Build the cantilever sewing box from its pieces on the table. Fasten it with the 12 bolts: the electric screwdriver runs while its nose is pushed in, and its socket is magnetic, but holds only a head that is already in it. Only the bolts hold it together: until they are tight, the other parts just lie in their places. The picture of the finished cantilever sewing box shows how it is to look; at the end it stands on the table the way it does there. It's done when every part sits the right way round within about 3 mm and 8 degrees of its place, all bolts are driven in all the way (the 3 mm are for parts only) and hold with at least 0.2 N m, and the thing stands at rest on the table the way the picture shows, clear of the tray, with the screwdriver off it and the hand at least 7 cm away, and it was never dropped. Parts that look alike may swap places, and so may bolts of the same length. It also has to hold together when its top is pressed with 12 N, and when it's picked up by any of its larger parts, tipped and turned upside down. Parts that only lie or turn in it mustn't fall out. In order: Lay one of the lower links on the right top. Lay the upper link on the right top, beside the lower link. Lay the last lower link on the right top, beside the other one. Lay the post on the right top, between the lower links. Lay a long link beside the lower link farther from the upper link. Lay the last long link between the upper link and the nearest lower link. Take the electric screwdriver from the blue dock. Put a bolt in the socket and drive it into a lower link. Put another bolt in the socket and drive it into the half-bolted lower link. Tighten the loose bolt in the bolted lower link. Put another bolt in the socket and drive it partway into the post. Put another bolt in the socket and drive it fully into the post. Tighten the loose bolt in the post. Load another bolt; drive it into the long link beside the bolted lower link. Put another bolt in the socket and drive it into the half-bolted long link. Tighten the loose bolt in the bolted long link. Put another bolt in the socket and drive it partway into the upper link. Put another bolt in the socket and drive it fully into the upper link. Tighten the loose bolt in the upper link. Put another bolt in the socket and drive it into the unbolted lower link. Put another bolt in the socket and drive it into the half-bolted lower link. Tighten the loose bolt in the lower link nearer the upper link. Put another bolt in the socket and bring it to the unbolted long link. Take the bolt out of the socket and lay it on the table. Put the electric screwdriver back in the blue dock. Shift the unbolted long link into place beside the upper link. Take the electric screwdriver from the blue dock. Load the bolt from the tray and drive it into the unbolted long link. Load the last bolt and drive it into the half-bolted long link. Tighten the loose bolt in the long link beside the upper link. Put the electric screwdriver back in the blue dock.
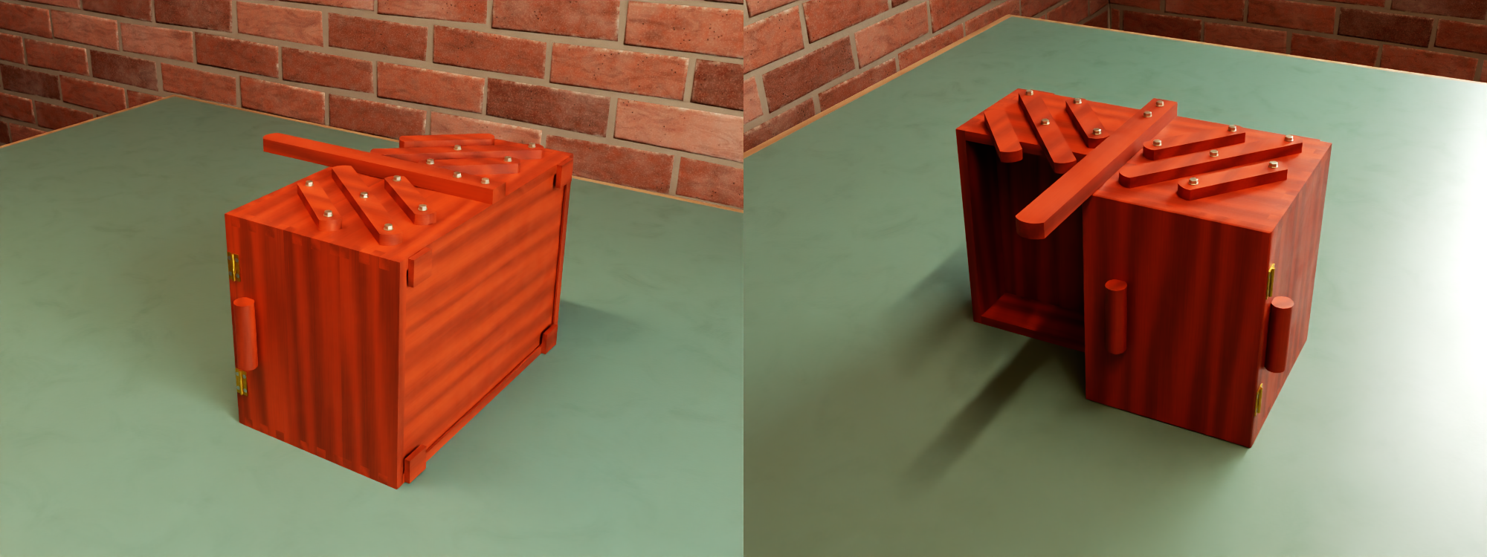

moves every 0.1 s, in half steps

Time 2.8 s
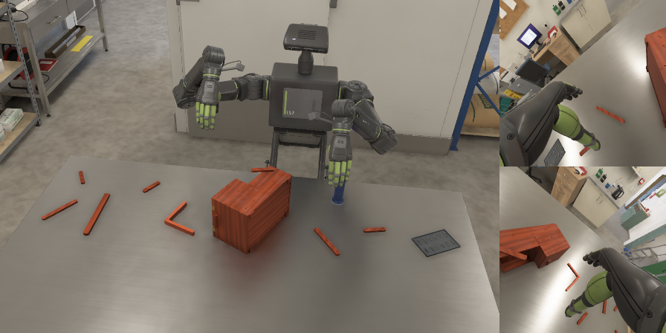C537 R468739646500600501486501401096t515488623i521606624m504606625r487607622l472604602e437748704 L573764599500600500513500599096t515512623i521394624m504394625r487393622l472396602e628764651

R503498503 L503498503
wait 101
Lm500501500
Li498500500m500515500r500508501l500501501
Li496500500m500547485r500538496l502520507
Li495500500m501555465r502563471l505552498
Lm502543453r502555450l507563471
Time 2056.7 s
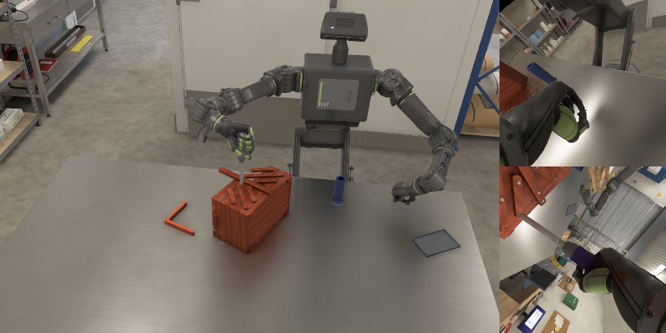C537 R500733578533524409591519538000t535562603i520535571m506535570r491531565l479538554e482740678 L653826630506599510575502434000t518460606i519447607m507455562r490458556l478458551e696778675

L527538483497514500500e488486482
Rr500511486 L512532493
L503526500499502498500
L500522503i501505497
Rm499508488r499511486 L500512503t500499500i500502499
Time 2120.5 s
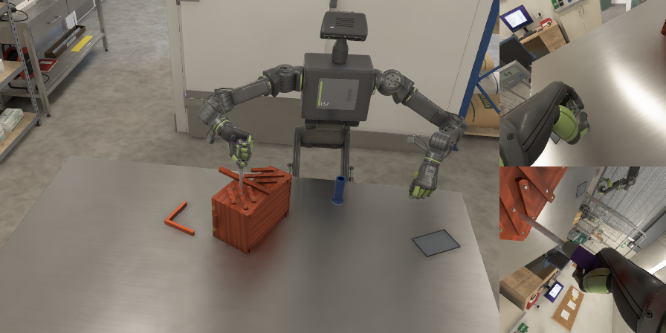C537 R495740579508524403598518512000t535562603i520535571m506535570r491531565l479538555e472747690 L650798611471596507523500597000t518464606i519442608m507456574r490459566l479461560e711775692

R501502504i502511485
hold
hold
R500496503
Rm500508488
Rl501500499
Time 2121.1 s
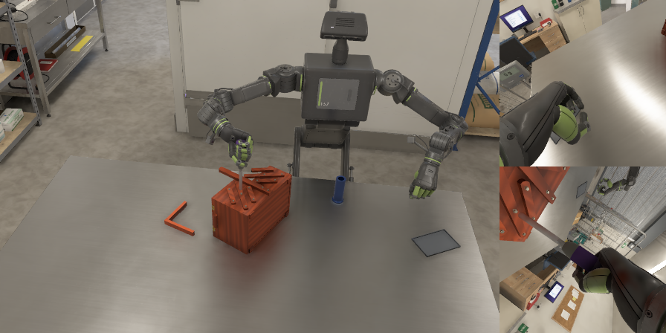C537 R495741579508524403598518512000t535562603i520535571m505535570r491532565l479538554e472748690 L650798611471596507523500597000t518464606i519442608m507456574r490459566l479461560e711775692

hold
hold
hold
hold
hold
Rl501500500
hold
Rl501500501
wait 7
Rl500501500
hold
hold
hold
hold
hold
Rm501508488
hold
Ri501511485
R503500503l501500501
R503504500m500508488
R503508500
R503508500l501499500
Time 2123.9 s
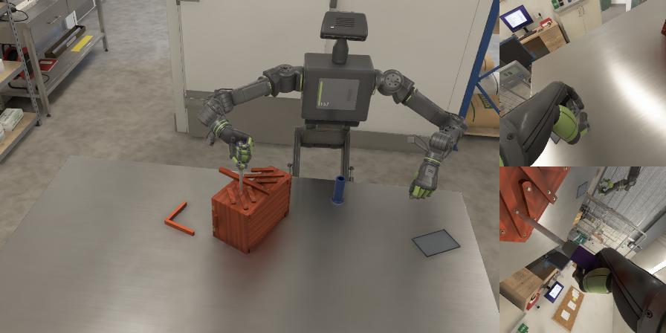C537 R496742578508524403598518512000t535562603i519535571m506535570r491532565l479538555e472748690 L650798611471596507523500597000t518464606i519442608m507456574r490459566l479461560e711775692

R501508502r498511486
R501506502
R503502503
R503498503i502511485m499508488
hold
Rl500501500
Rr499511487
hold
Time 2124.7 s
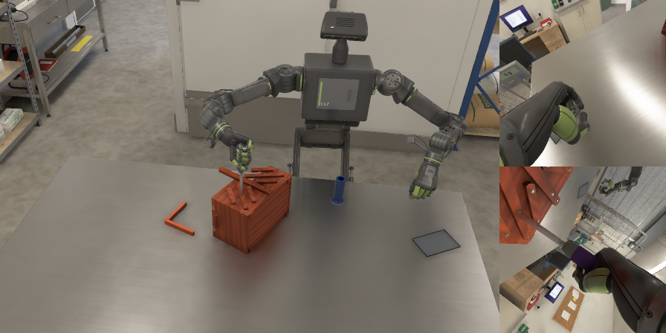C537 R496744578508524403598518512000t535562603i520535571m505535570r491531565l479538555e472749690 L650798611471596507523500597000t518464606i519442608m507456574r490459566l479461560e711775692

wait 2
Rm500508488
R501500502
R501506502
R501510502
R501512502r500511487
R500512500l501499500
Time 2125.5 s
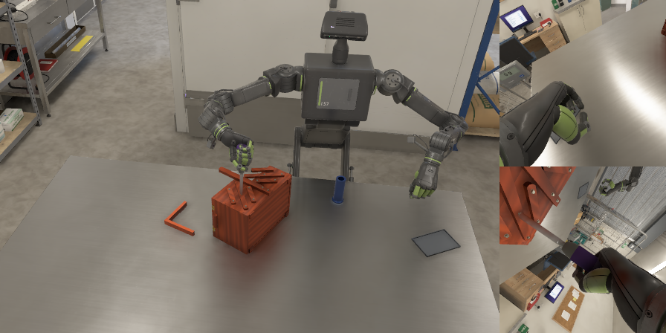C537 R496745578508524403598518512000t535562603i520535571m505535570r491531565l479538555e472749690 L651798611471596507523500597000t518464606i519442608m507456574r490459566l479461560e711775692

hold
R500508500m501508488
R500508500
R500510500r499511487
hold
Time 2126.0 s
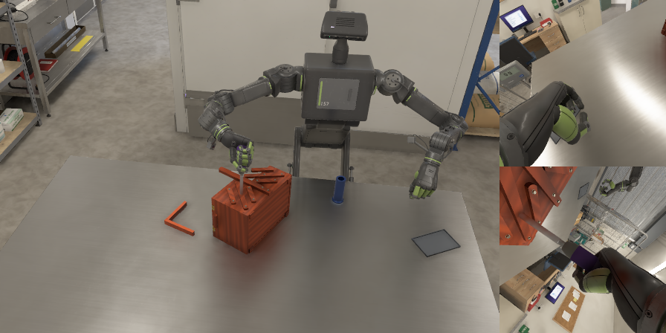C537 R496746578508525403598518513000t535562603i520535571m506535570r491531565l479537555e473750690 L651798611471596507523500597000t518464606i519442608m507456574r490459566l479461560e711775692

R500510503
Rl501501500
R498510501
Rm500509488l500501500
R498510501
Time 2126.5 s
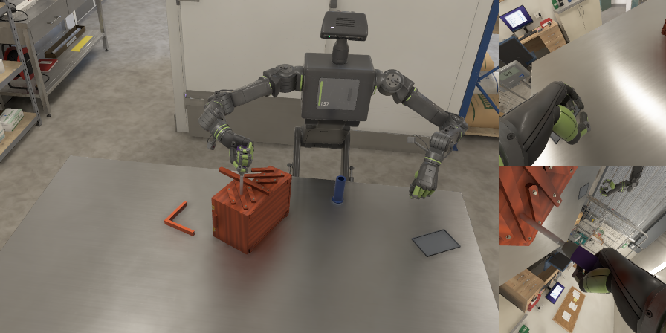C537 R496746578508525403598518513000t535562603i520535571m506535570r491531565l479538554e472750690 L651798611471596507523500597000t518464606i519442608m507456574r490459566l479461560e711775692

hold
R498512501
Rl501500500
hold
hold
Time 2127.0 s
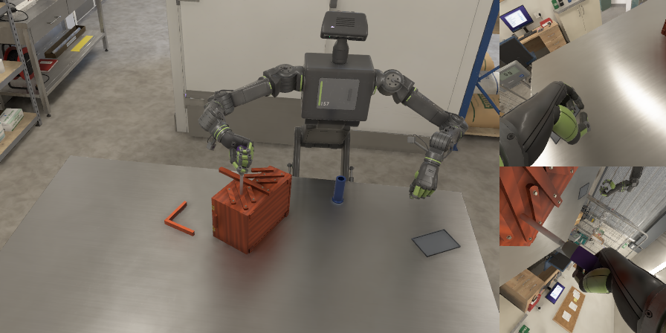C537 R496746578508525403598518513000t535562603i520535571m506535570r491531565l479538554e472750690 L651798611471596507523500597000t518464606i519442608m507456574r490459566l479461560e711775692

Rm499509489
R500512503
hold
R498510501l500499500
hold
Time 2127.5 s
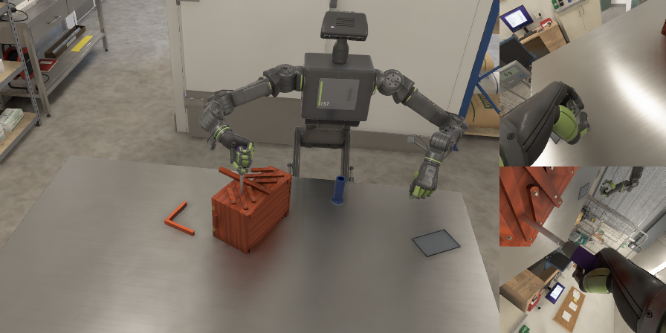C537 R496746578508525403598518513000t535562603i520535571m505535570r491532565l479538554e472750690 L651798611471596507523500597000t518464606i519442608m507456574r490459566l479461560e711775692

Rm500508488
R498512501
hold
hold
hold
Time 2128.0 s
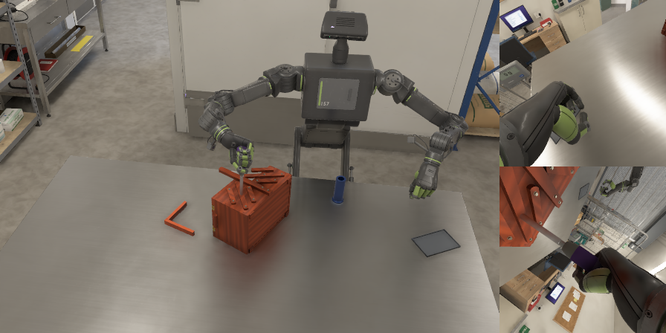C537 R496747578508525403598518513000t535562603i520536571m505535570r491532565l479537555e472750690 L651798611471596507523500597000t518464606i519442608m507456574r490459566l479461560e711775692

Rm501508488r499511487
Rl501501500
hold
hold
Ri503511485
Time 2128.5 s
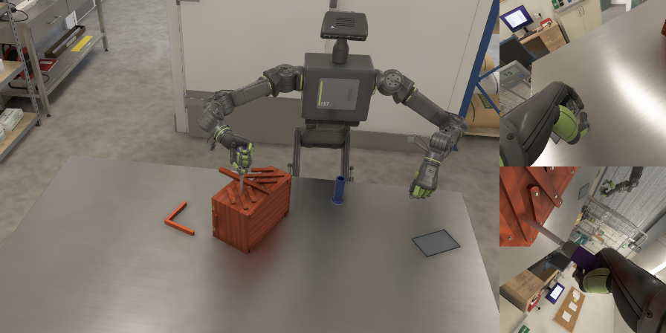C537 R496747578508525403598518513000t535562603i520536571m506535570r491532565l479538554e472750690 L651798611471596507523500597000t518464606i519442608m507456574r490459566l479461560e711775692

R500512503
hold
hold
Ri502511485e506526495
hold
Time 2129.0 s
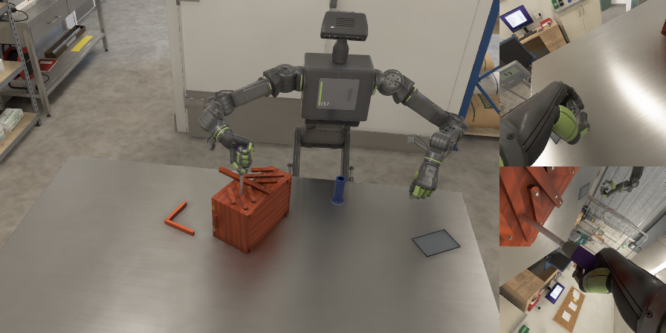C537 R496747578508524403598518513000t535562603i520535571m506535570r491532565l479538554e473752689 L651798611471596507523500597000t518464606i519442608m507456574r490459566l479461560e711775692

Rm500508488
R500512500
hold
hold
R498510501
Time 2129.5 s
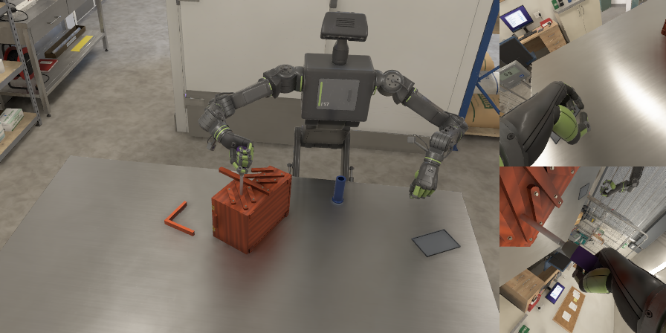C537 R496747578508525403598518513000t535562603i520535571m506535570r491532565l479538554e473753689 L651798611471596507523500597000t518464606i519442608m507456574r490459566l479461560e711775691

R498508501
R500504503i501511485r499511486
R500502503
R500498503499500498500
R500494503
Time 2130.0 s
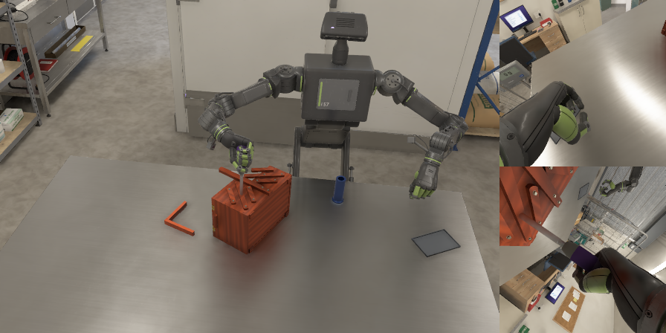C537 R496746578508525403598517513000t535562603i519535571m506535570r491531565l479538554e473752689 L651798611471596507523500597000t518464606i519442608m507456574r490459566l479461560e711775691

R501484502
R502466499m499508488
R506460479
R515478452l500499500
R519492438
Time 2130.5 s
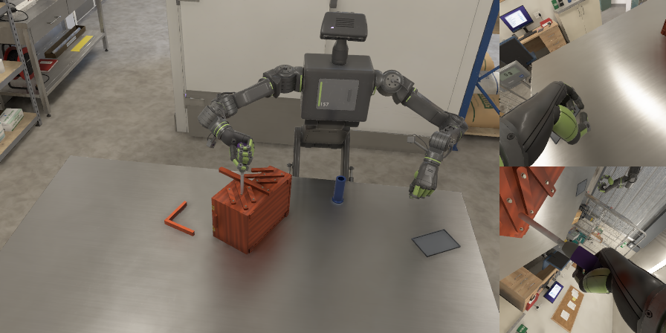C537 R497741572509524403598517513000t535562603i519536571m505535570r491531565l479538555e478749683 L650798611472596507523500597000t518464606i519442608m507456574r490459566l479461560e711775692

R517496439502500499500l501500500
R511500460i502511485l501500500
R507502484
R502502499m500508488
hold
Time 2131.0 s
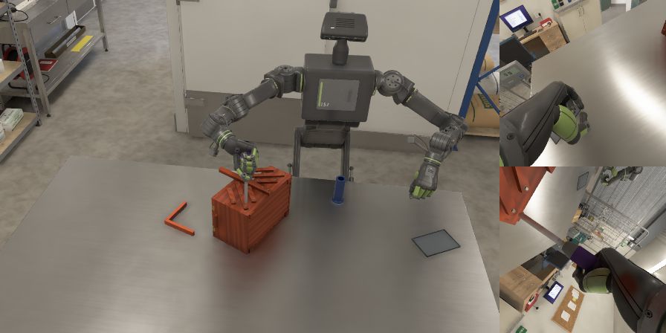C537 R499741562509524403598516513000t535562603i520536571m505535570r491531565l479537555e487745673 L651798611471596507523500597000t518464606i519442608m507456574r490459566l479461560e711775692

Rl500501500
Rr499511487
hold
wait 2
Rm501509488
hold
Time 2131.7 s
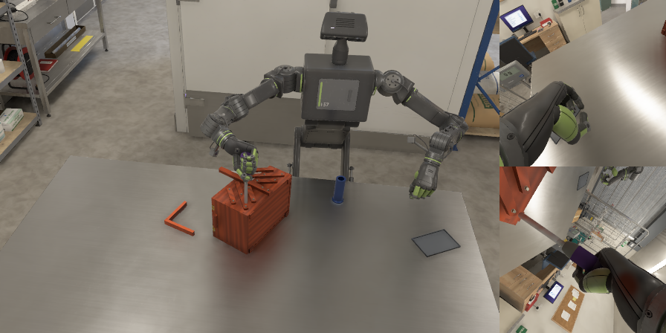C537 R499742562509524403598516513000t535562603i520536571m506535570r491532565l479538555e487745673 L650798611471596507523500597000t518464606i519442608m507456574r490459566l479461560e711775692

hold
hold
hold
Rl501500500
hold
Rm500508489
hold
hold
Rm499508488
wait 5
Rl501499499
hold
hold
hold
Rl500501500
Rm500509489
hold
hold
R500500503
R500504503
R501508502
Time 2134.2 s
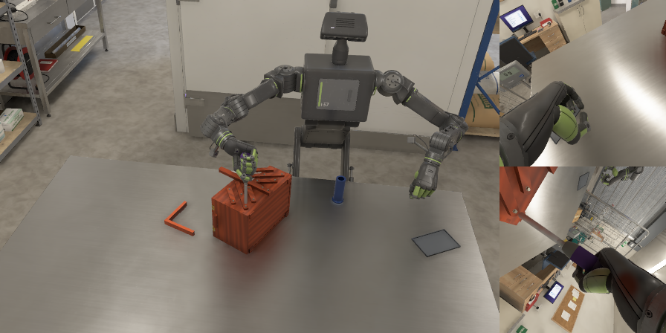C537 R499742562509524403598516513000t535562603i520536571m505535570r491532565l479538554e487745673 L650798611471596507523500597000t518464606i519442608m507456574r490459566l479461560e711775692

R501508502l501500501
R501508502
R500506503
hold
Rm501508488
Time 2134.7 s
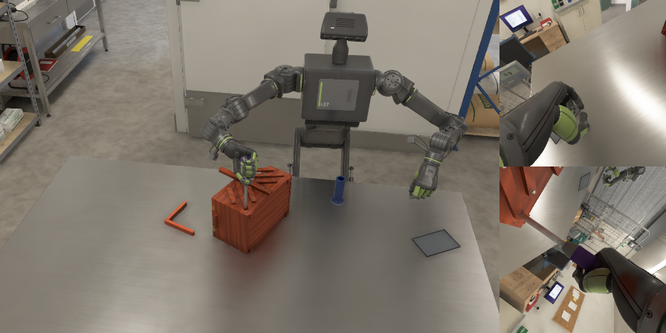C537 R499745562509524403598516513000t535562603i520536571m506535570r491532565l479538555e487746673 L650798611471596507523500597000t518464606i519442608m507456574r490459566l479461560e711775692

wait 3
Rm500508488
hold
Rl500500499
R503498503
R503504503
R501508502
R500508503m499508488
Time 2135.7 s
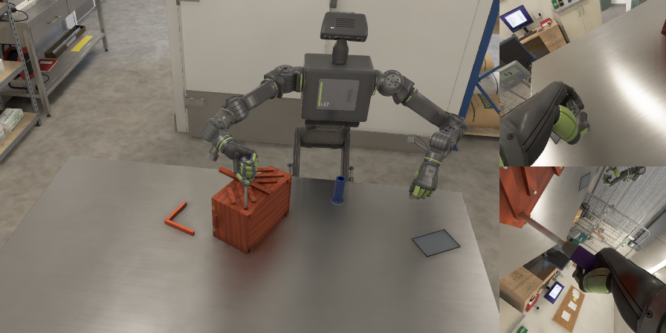C537 R499746562509524403598516513000t535562603i520536571m506535570r491531565l479538554e487747674 L651798611471596507523500597000t518464606i519442608m507456574r490459566l479461560e711775692

R501510502
R500512500
Rl501501500
R500510500i502510485
hold
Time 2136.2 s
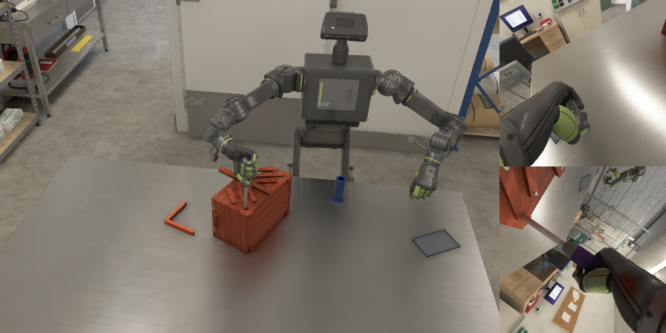C537 R500746562509524403598516514000t535562603i520536571m505535570r491532565l479538554e487747673 L651798611471596507523500597000t518464606i519442608m507456574r490459566l479461560e711775692

Rl500500501
R498510501m500508488
hold
Rm501508488l501500500
R498510501
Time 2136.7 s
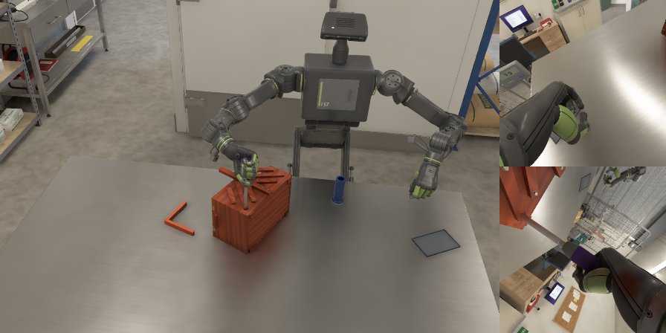C537 R500746562509525404598516513000t535562603i520535571m505535570r491532565l479538555e487747673 L651798611471596507523500597000t518464606i519442608m507456574r490459566l479461560e711775692

hold
R498512501l500499500
hold
hold
R498510501
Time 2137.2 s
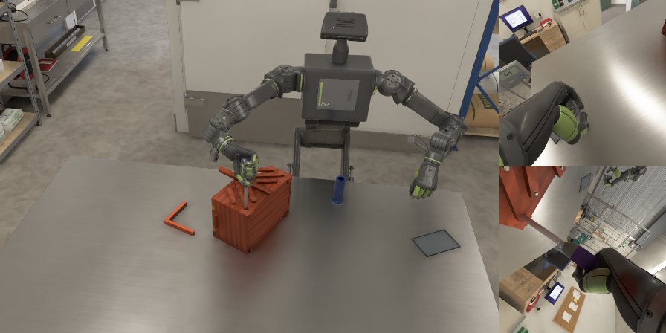C537 R500747562509525404598516513000t535562603i520535571m506535570r491532565l479537555e487747673 L651798611471596507523500597000t518464606i519442608m507456574r490459566l479461560e711775692

hold
hold
hold
hold
Rr499511486
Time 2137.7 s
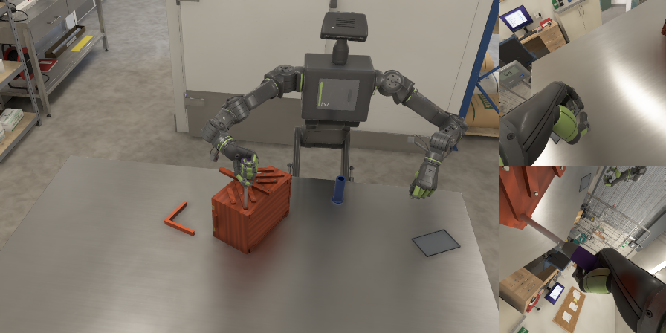C537 R500747562509525404598516513000t535562603i520535571m506535570r491532565l479537555e487747673 L651798611471596507523500597000t518464606i519442608m507456574r490459566l479461560e711775692

R498508501l501501500
R498506501
R497502503497500500500m500509488
R498500504
R498496504
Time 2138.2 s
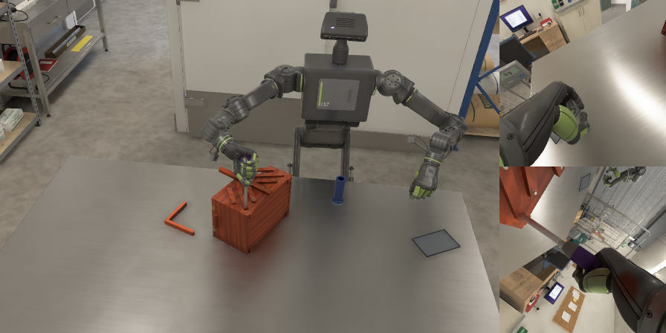C537 R499746562509524403598517513000t535562603i520535571m506535570r491531565l479538555e487747673 L651798611471596507523500597000t518464606i519442608m507456574r490459566l479461560e711775692

R500490503
R500482503
R501466504
R502448506
R504450507
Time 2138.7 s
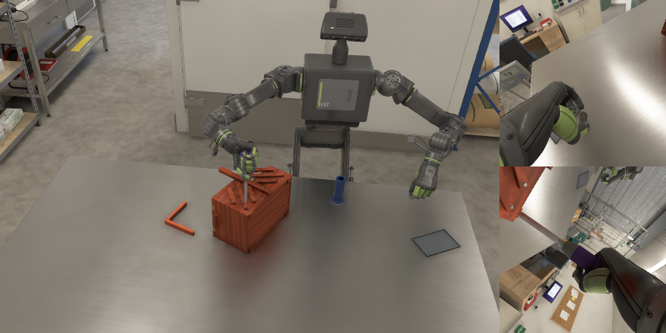C537 R499738562509523403598517513000t535562603i520536571m506535570r491531565l479538555e487744673 L650798611471596507523500597000t518464606i519442608m507456574r490459566l479461560e711775692

R502458506
R500470503m499508489
R501484502
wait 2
Rr499511487
hold
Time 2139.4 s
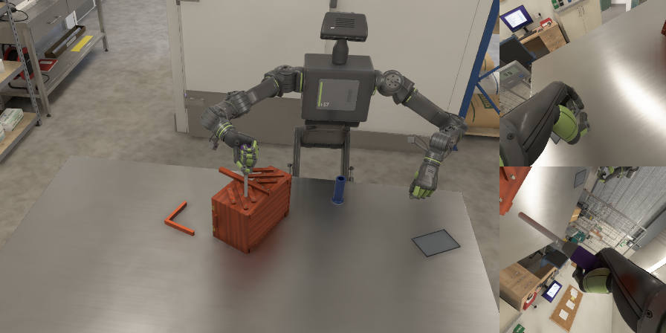C537 R499734562509523403598517513000t535562603i520536571m505535570r491531565l479538555e489739672 L650798611471596507523500597000t518464606i519442608m507456574r490459566l479461560e711775692

Ri501510485
Rl501499500
hold
hold
Rm500509489
hold
Rl500501500
hold
hold
hold
hold
hold
Rm501508488
hold
hold
hold
hold
Rm500508488
Ri502510485
hold
hold
hold
hold
hold
Rm499508488l501499499
hold
hold
hold
hold
Rl500501500
hold
hold
Rl501500501
hold
Rm500509489
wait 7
Rl500501500
hold
hold
hold
hold
Rm501508488
Rl500499500
hold
hold
Ri501510485
Rm500508488
hold
hold
hold
hold
Rm499508488
hold
hold
Rl500500499
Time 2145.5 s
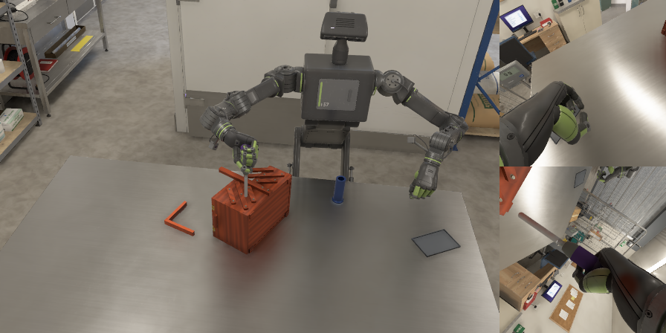C537 R499734562509523403598517513000t535562603i519536571m505535570r491531565l478538554e489740672 L650798611471596507523500597000t518464606i519442608m507456574r490459566l479461560e711775692

hold
hold
hold
hold
hold
Rm500508488l501500500
hold
Rl501500501
Ri502510485
hold
hold
Rl500501500
Rm501509489
hold
hold
hold
hold
Rm500508488l501500500
hold
hold
Rl500499500
Rm499508488
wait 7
Rl500501500
hold
hold
Rm500509489
hold
hold
hold
hold
Rl501499500
hold
hold
hold
hold
hold
Rm501508488
hold
Rl500501500
Rr498511488
hold
Rm500508488
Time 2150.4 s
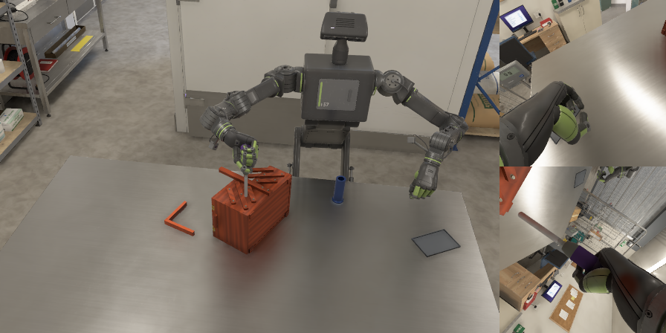C537 R499734562509523403598517513000t535562603i519536571m506535570r491532565l479538555e489740672 L650798611471596507523500597000t518464606i519442608m507456574r490459566l479461560e711775692

hold
Rr499511487
Ri501510485
hold
Rm499508488
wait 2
Rl501499500
hold
R504496507 L502492506
R510496518500498500500 L506484511499500498500
R517498530500496500500m500508488l500500499 L511472517498502494500
R524498542500492500500 L516458523498502491500
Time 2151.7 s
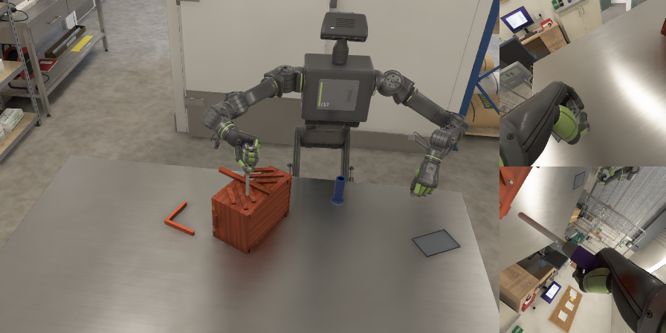C537 R502734565510523403598517514000t535562603i519536571m505535570r491532565l479537554e485742675 L652796612473596506524500597000t518464606i519442608m507456574r490459566l479461560e713773693

R531498553502490499500 L520446527497502490500
R537500563503490500500r500511487 L524438529497504490500
R539500566501488502500l500501500 L525434534498504488500
R541498565500488500500 L526432535497504487500
R542496564502488499500i502510485 L526432535497504487500
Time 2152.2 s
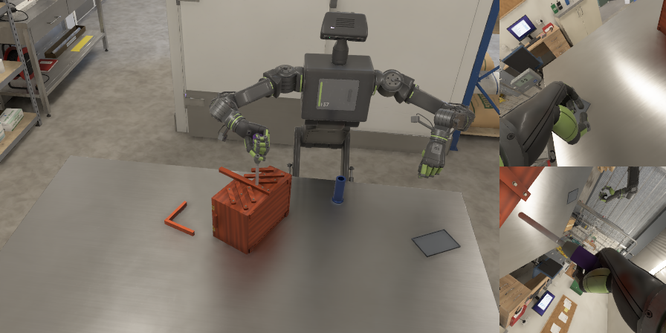C537 R512734580519523405596517523000t535562603i519536571m505535570r491532565l479538554e475749685 L659779620484599504526501596000t518464606i519442608m507456574r490459566l479461560e717764695

R541498565503488500500 L525432534498504488500
R542498566501488502500 L525430534497504490500
R542498564500488500500m501508488l501500501 L525432534495506488500
R540498561500488500500r499511486 L524436532497504487500
R536498556502488499500 L523444528498504488500
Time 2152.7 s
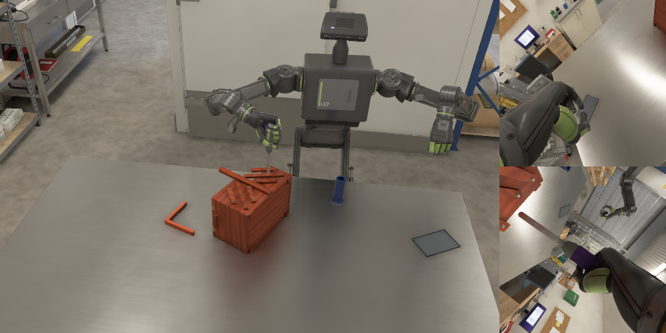C537 R522735596528523407593517532000t535562603i520536571m506535570r491532565l479538554e469751695 L665763628494600501530501595000t518464606i519442608m507456574r490459566l479461560e720756697

R527498545503490500500 L516456523499502493500
R518498532501494502500 L511468517499502496500
R514498520500496500500m500508488l501500500 L509478511499502496500
Rr498511486
hold
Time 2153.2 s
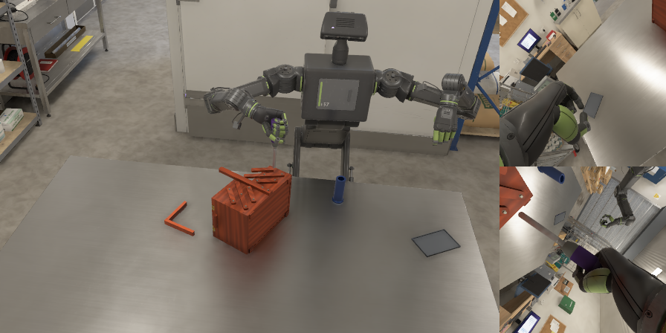C537 R529735604533523409591517538000t535562603i520536571m506535570r491532565l479538555e467751699 L669754632500600500532500595000t518464606i519442608m507456574r490459566l479461560e720753696

Rm499509489
hold
hold
Rr499511487
L500498503
hold
hold
hold
Rm500508488
hold
hold
Rl500500499
hold
hold
Rl501500500
hold
hold
Rl500500501
hold
hold
hold
hold
hold
hold
Rl501500500
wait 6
Rm501509489
Rr500511487
Ri501510485l500500499
